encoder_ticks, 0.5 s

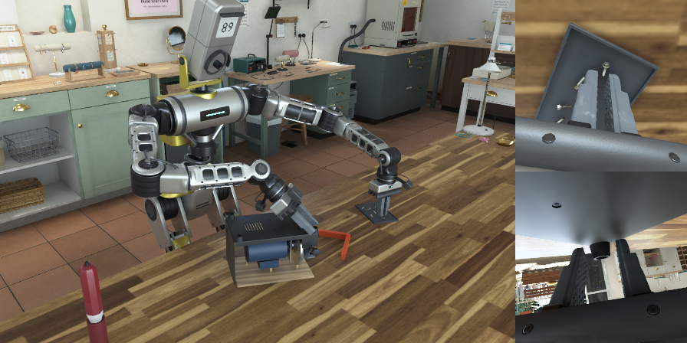R joints 76 31 -88 100 -139 52 -127, 563 -20 923, 64 38 -67, -50 87 0, 30. L joints 63 55 -74 63 -101 77 -6, 499 436 786, 0 -1 -100, -23 -97 1, 9. Torso joints 391. Base. Camera 1279 -859 1531, -69 62 -38, 67 75 0
2912,2401,1051,3186,464,2645,598,30,2761,2673,1204,2769,904,2922,1985,9,391,0,0,2048

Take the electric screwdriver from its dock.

2924,2486,1095,3291,497,2690,669,30,2762,2673,1203,2770,903,2923,1986,10,391,0,0,2048
